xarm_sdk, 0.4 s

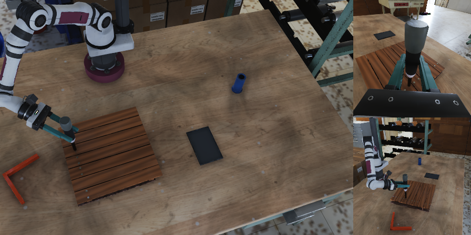R 392 -184 174, 60 73 -34, 77 -64 0, 29. Camera 1003 -117 1210, -47 24 -85, 32 94 8
arm.set_servo_cartesian([391.9, -184.2, 174.1, -179.3, -70.2, 49.8])
arm.set_gripper_position(308)

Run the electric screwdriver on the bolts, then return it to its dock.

arm.set_servo_cartesian([391.7, -185.0, 168.0, -179.3, -70.3, 49.8])
arm.set_gripper_position(4)
